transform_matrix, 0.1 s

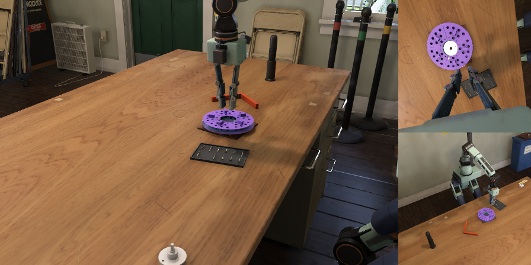R 560 -27 119, -3 -6 -100, -100 6 3, 22. Base. Camera 156 946 509, 41 -81 -42, -89 -46 1
matrix: -0.057 -0.998 -0.034 0.560 -0.997 0.059 -0.055 -0.027 0.057 0.031 -0.998 0.119; gripper: 0.022
base: 0.000 0.000 0.000

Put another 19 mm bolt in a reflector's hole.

matrix: -0.023 -0.999 -0.024 0.542 -0.952 0.029 -0.305 0.001 0.306 0.016 -0.952 0.114; gripper: 0.021
